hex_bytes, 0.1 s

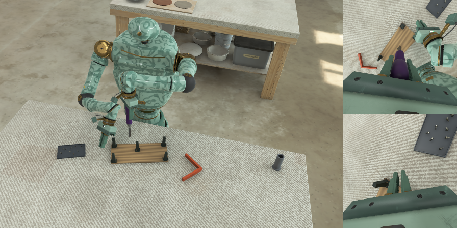R -278 1373 1331, -24 82 -52, -67 25 70, 8. L -131 1141 1328, 0 100 0, -51 0 86, 35. Base. Camera 1441, 5 65 76, 100 -7 0

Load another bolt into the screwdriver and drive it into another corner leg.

8AD88283674A790968EB08338307E281280287FC5A800800800
